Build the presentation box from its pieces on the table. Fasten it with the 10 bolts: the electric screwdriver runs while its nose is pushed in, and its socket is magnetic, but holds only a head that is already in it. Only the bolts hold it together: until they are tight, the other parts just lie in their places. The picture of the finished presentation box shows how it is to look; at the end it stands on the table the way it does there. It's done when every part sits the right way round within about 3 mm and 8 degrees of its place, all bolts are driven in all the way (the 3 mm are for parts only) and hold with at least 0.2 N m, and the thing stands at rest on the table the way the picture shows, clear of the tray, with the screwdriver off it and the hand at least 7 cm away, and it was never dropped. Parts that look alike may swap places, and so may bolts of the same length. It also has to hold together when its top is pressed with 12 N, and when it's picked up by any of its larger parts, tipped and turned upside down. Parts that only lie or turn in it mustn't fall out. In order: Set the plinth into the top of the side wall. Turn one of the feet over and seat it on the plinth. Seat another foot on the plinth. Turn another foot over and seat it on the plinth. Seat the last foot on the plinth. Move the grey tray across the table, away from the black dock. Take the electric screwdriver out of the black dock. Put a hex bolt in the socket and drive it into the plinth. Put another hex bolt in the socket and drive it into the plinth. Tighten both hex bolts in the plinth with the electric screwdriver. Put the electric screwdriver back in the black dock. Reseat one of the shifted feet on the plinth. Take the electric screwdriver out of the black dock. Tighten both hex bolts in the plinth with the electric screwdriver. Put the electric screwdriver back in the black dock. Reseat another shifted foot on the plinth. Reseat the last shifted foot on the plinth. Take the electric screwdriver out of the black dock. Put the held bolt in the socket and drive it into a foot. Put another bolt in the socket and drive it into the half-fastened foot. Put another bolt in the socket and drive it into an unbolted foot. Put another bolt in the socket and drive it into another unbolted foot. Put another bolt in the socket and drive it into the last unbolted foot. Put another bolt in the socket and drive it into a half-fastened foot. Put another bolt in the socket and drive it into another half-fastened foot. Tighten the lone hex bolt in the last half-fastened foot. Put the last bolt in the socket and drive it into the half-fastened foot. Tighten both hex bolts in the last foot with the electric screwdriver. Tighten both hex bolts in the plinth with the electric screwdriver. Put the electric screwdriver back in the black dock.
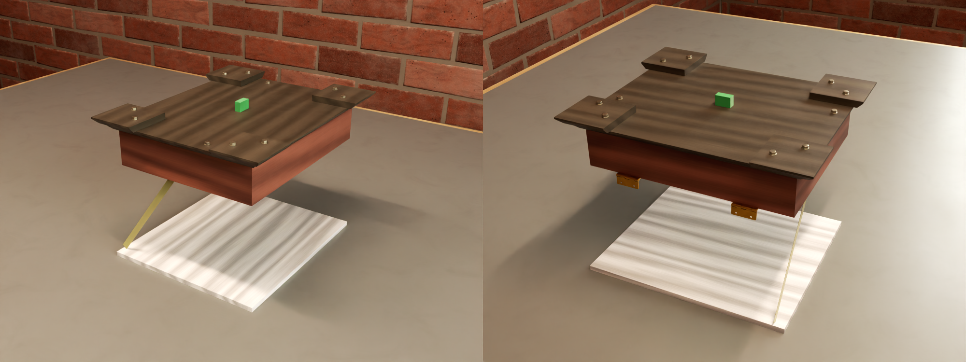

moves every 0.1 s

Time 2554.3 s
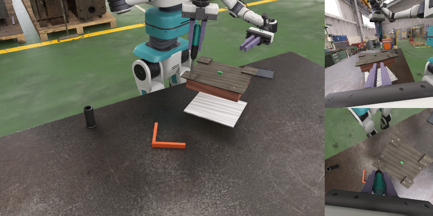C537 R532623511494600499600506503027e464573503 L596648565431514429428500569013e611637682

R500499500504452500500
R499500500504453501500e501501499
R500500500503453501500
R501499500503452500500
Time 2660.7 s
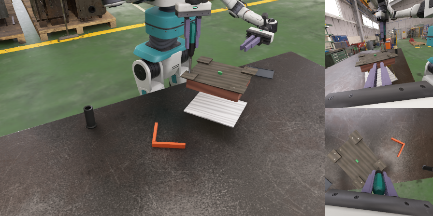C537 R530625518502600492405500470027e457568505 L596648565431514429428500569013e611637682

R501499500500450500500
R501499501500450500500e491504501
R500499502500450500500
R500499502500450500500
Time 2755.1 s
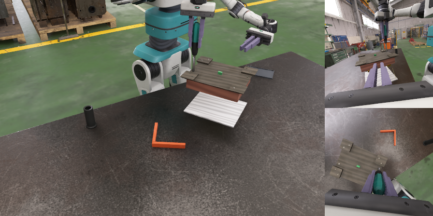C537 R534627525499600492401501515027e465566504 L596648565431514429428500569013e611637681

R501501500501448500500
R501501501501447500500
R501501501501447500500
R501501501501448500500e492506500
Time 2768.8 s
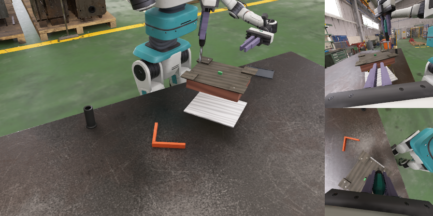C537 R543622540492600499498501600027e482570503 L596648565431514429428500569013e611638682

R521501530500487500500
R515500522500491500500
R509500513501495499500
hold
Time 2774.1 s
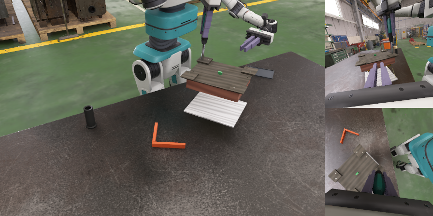C537 R546624548491600499486500599027e492570505 L596648565431514429428500569013e611637682

R500501501500521500500
R500501501500530500500e495495500
R499501501500533500500
R499501502500533500500
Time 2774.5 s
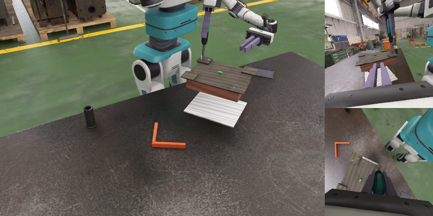C537 R546624548491600502527500596027e490568505 L596648565431514429428500569013e611637682

R499502502500532500500
R500501501501532500500
R500499500501533500500e491495499
R501499500501533500500
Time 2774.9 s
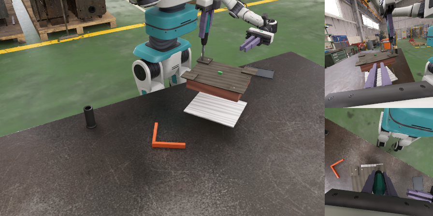C537 R546625548494600506570500572027e487567505 L596648565431514429428500569013e611637682

R501499500500533500500
R501499501500533500500
R502499501500532500500e493493501
R502499501500532500500
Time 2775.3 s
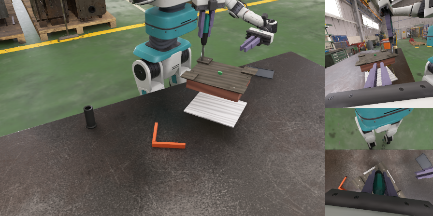C537 R546625548497600508596500529027e484565505 L596648565431514429428500569013e611637681

R501499501501533500500
R501499501501533499500
R500498501501533499500
R501498501501533499500e492492502
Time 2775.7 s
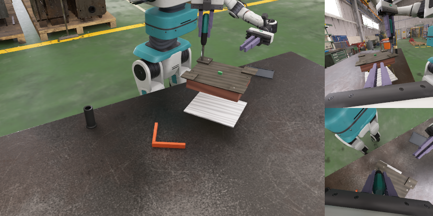C537 R546625548502600509598500479027e480563505 L596648565431514429428500569013e611637681

R501498500501532500500
R501498499501532500500
R501498499501533500500
R501498499500533500500
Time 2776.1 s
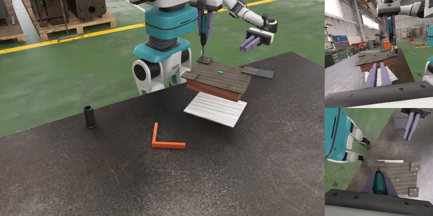C537 R547625548506600507575501434027e478561505 L596648565431514429428500569013e611637681

R501498500500533499500e497490504
R501499500500533499500
R501499500500533500500
R501499500500533500500
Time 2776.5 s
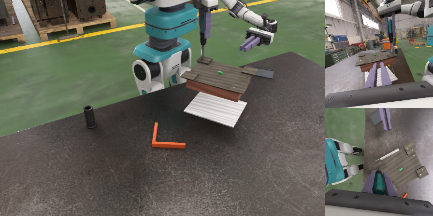C537 R547625548509600503534500406027e477557507 L596648565431514429428500569013e611637681

R500498500500533499500
R499498500500532499500e499489505
R500498499500532499500
R500498499500533500500
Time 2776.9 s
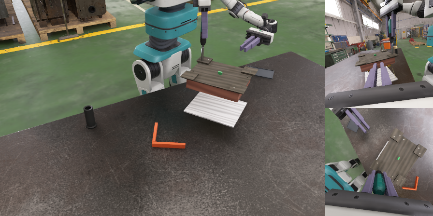C537 R546625547510600498485500401027e477553508 L596648565431514429428500569013e611637681

R501498499500533500500
R501498499500533500500e504488507
R500498499500533500500
R500498499500533499500
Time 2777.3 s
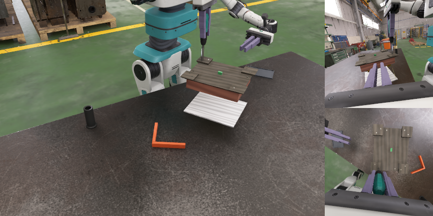C537 R546625547507600495438500421027e479549511 L596648565431514429428500569013e611637681

R500498500500533499500
R500499501499533500500
R500499501499533500500e506487509
R499499500500533499500
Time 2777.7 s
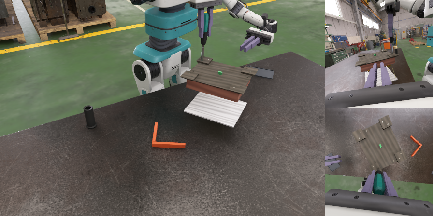C537 R546625547503600491408499461027e482544514 L596648565431514429428500569013e611637681

R498499499500532499500
R499499500500532499500
R499499500500533500500
R499499500500526500500
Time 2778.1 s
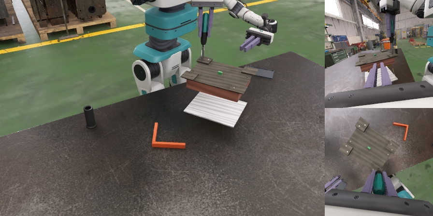C537 R546625547499600491401500510027e483541517 L596648565431514429428500569013e611638682

R500499500500512500500
hold
hold
hold
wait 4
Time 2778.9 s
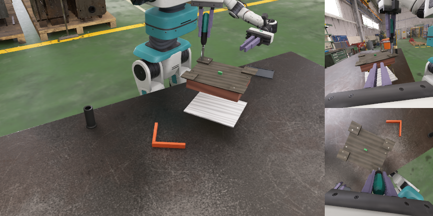C537 R546625547498600491402500521027e484540517 L596648565431514429428500569013e611638682

hold
R500499500500485500500e499500499
R501499500500464500500
R501499500500452500500
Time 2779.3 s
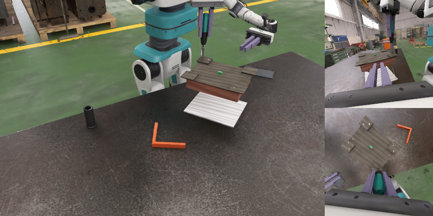C537 R546625547502600491401500485027e483541516 L596648565431514429428500569013e611637681

R501499500500450500500
R501500501500450500500
R500500501500450500500e491514492
R500500501500450500500
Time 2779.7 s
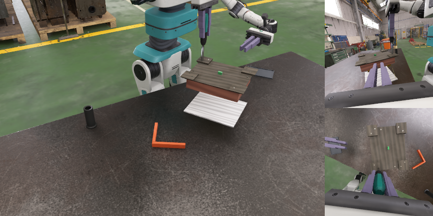C537 R546625547508600494439500420027e479548511 L596648565431514429428500569013e611637682

R501499501500450500500
R501499501500450500500e495514493
R501500501500450500500
R500500501500449500500
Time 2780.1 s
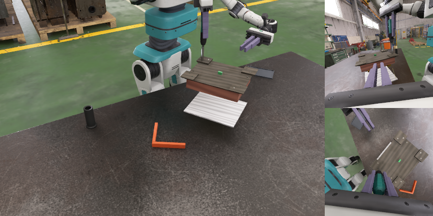C537 R547625548509600501512500401027e477555508 L596648565431514429428500569013e611638682

R500500501500449500500e499512495
R499499501500450499500
R499499501500450499500
R499499501500449500500e506509497
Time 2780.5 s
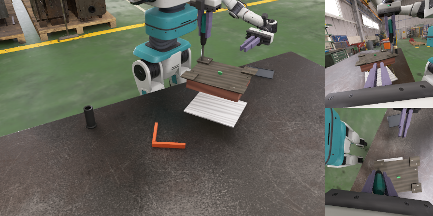C537 R547625548506600507578500437027e477561506 L596648565431514429428500569013e611638682

R499500500500449500500
R498500500500450500500
R498500500500450500500e510506499
R498500500499449500500
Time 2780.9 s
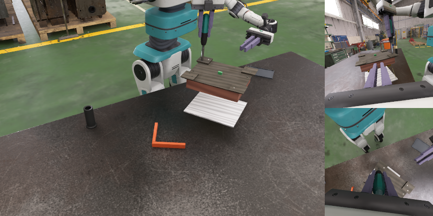C537 R546625548500600510600500510027e481564505 L596648565431514429428500569013e611637682

R499500500499449500500
R499500500500450501500
R499500500500450500500e513504501
R499500500500450500500
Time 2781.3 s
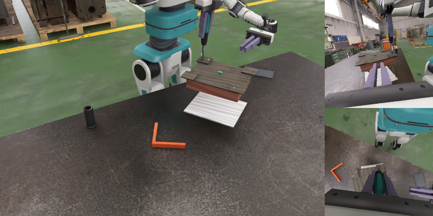C537 R546625548493600506564500576027e486567505 L596648565431514429428500569013e611637681

R499500500500450500500
R500500499500450500500e510505502
R500500499500450500500
R500500499500465500500
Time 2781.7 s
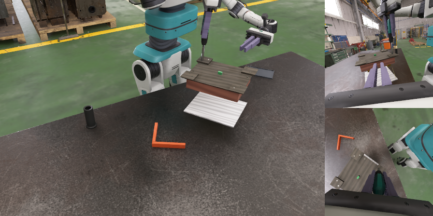C537 R545625548491600499496500600027e491570505 L596648565431514429428500569013e611638681

R500500500500485500500
hold
hold
hold
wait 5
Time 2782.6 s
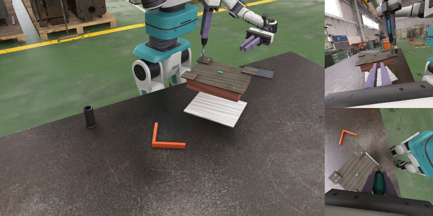C537 R545625548491600499490500599027e491570505 L596648565431514429428500569013e611637682

R500499500
R500496499
R500493499
R501491500
R506493503500499500500
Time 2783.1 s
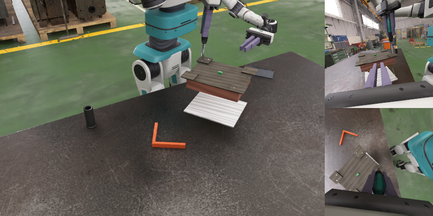C537 R546623548491600499490500599027e491569505 L596648565431514429428500569013e611637681

R514496504500498500500
R522498504500497500500
R526500505500497500500e523496509
R519501504500498500500
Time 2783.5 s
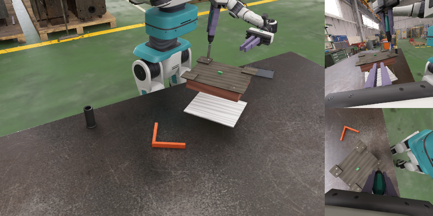C537 R554622550490600499486500599027e500568508 L596648565431514429428500569013e611637682

R509501502
R503501500500499499500
R501501500
R500501501
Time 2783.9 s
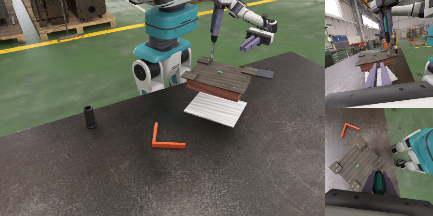C537 R557623550491600499484500599027e502568509 L596648565431514429428500569013e611637681

R500501502
hold
hold
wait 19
R499499500
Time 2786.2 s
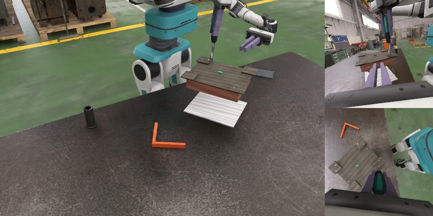C537 R557624551491600499484500599027e502568509 L596648565431514429428500569013e611637681

R497499500
R495499500
R495499500
R495499500
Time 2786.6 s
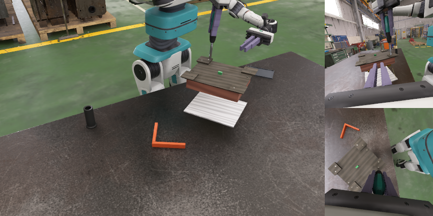C537 R555623551491600499485500599027e501569508 L596648565431514429428500569013e611637681

R496499500
R497500500
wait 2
R500499500
hold
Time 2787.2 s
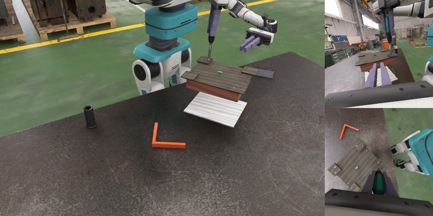C537 R554624551491600499485500599027e499569508 L596648565431514429428500569013e611637681

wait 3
R500499499
hold
R499499499
hold
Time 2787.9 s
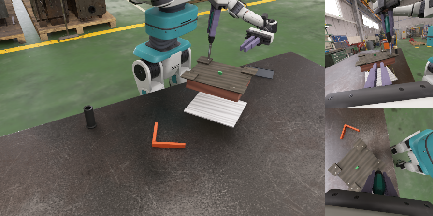C537 R553624550491600499485500599027e499569508 L596648565431514429428500569013e611637681

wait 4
R500500500
R500501500
R501502500499504500500
R501501501499517500500
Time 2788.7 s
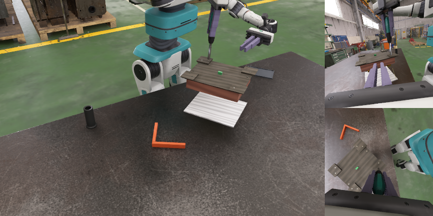C537 R554624550491600498487500599027e499569508 L596648565431514429428500569013e611637681

R500500502500528500500
R500500502500532499500e493495499
R500500501500533499500
R499500501501533500500
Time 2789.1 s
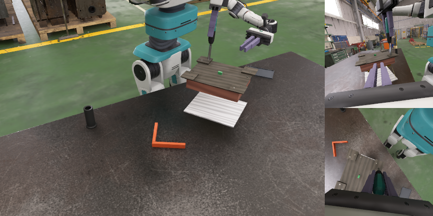C537 R554624551491600502533501594027e497567508 L596648565431514429428500569013e611638682

R499500501501533500500
R500500500500533500500
R500500500500532500500e492494499
R501500500500532500500
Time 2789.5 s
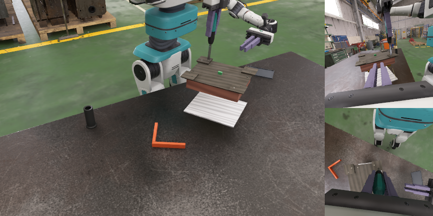C537 R554625551494600507575500567027e494566507 L596648565431514429428500569013e611638682

R501500500500533500500
R501500500500533500500
R501501501500533500500
R501501501500533500500e494493501
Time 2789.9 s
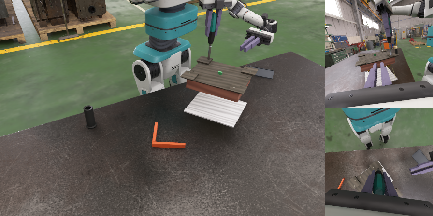C537 R554625551498600509598500522027e491564507 L596648565431514429428500569013e611638682

R501501501500532500500
R500501501500532500500
R499501500501533500500
R499501500501533500500e492493500
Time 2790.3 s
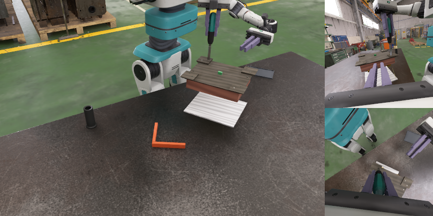C537 R554625551503600508596500472027e488562507 L596648565431514429428500569013e611638682

R500499500501533501500
R500499500500533501500
R500499499500532501500
R500499499501532501500
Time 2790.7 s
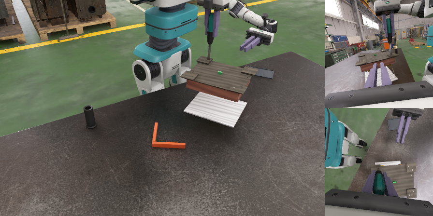C537 R554625550507600506571500429027e486558507 L596648565431514429428500569013e611637681

R501499500501533501500e498490504
R500499501500533501500
R500499501500533500500
R499499501500533500500
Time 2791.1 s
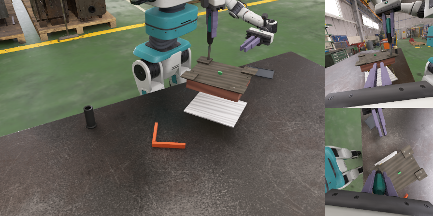C537 R555625550509600502527499404027e485554509 L596648565431514429428500569013e611638682

R499499500501533500500
R499499500501533500500e501489505
R500499500501533501500
R500499499501533501500
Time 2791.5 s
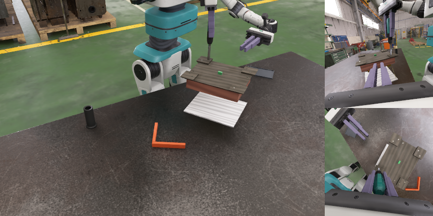C537 R554625550510600497477500403027e486550511 L596648565431514429428500569013e611637681

R500499499501533501500
R500498500501532500500e503488509
R500498501500532500500
R500498501500533500500
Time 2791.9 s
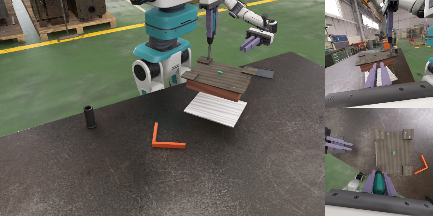C537 R554625549507600494433500426027e487545515 L596648565431514429428500569013e611638681

R500498501501533500500
R499498501501533500500
R499498501501533499500
R499498501501533500500
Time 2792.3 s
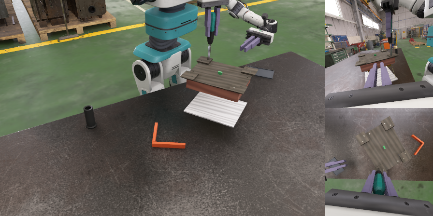C537 R554625549503600491405500468027e489541518 L596648565431514429428500569013e611638682

R500499501501533500500e505489510
R500499501501532500500
R500500501500528500500
R500500501500516499500
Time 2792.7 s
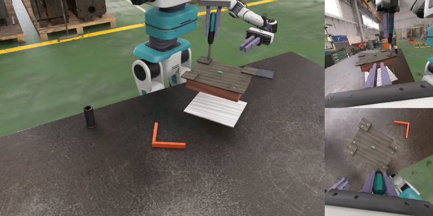C537 R554625550498600490401500515027e492537522 L596648565431514429428500569013e611637682

R500500501501505499500
hold
hold
hold
hold
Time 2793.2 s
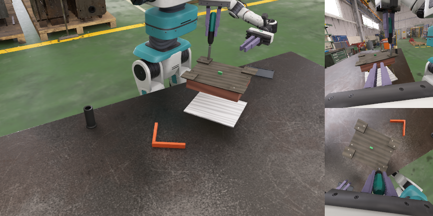C537 R554625550498600490402500519027e492536522 L596648565431514429428500569013e611637682

hold
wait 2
R501500501501495500500
R501500501501476500500
R502500501501458499500
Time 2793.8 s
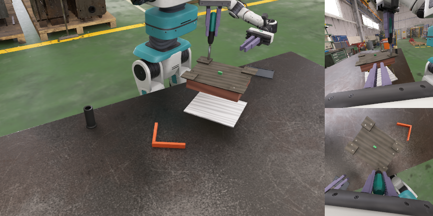C537 R554625550500599490400500494027e492538521 L596648565431514429428500569013e611637682

R501500501501451499500
R502500501502450500500e491515487
R502500501502450500500
R501500502501450500500
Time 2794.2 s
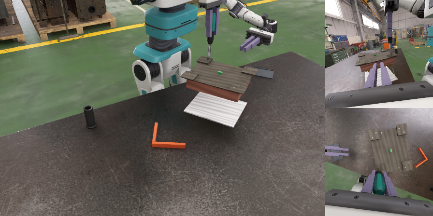C537 R554625550506600493432499427027e488544515 L596648565431514429428500569013e611638682

R500500502501450499500
R500500502501450500500e492516489
R500500502501450500500
R500500502501450500500
